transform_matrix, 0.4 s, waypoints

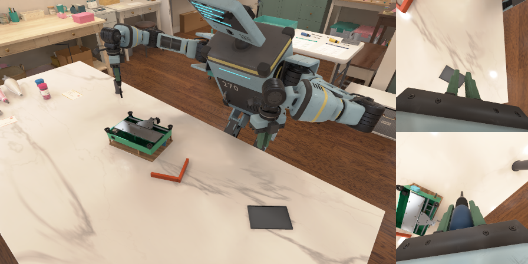R 446 -526 237, 1 -1 -100, -59 -81 0, 34. L 425 306 228, 0 0 -100, -86 50 0, 15. Base. Camera 1127 597 827, -61 -52 -60, -65 76 1
right matrix: 0.806 -0.592 0.014 0.446 -0.592 -0.806 -0.006 -0.526 0.015 -0.003 -1.000 0.237; gripper: 0.034
left matrix: -0.503 -0.864 0.003 0.425 -0.864 0.503 -0.004 0.306 0.002 -0.004 -1.000 0.228; gripper: 0.015
base: 0.000 0.000 0.000

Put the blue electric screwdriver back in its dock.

right matrix: 0.564 -0.826 0.013 0.365 -0.825 -0.564 -0.015 -0.668 0.019 -0.002 -1.000 0.240; gripper: 0.000
left matrix: -0.503 -0.864 0.003 0.425 -0.864 0.503 -0.003 0.306 0.002 -0.004 -1.000 0.228
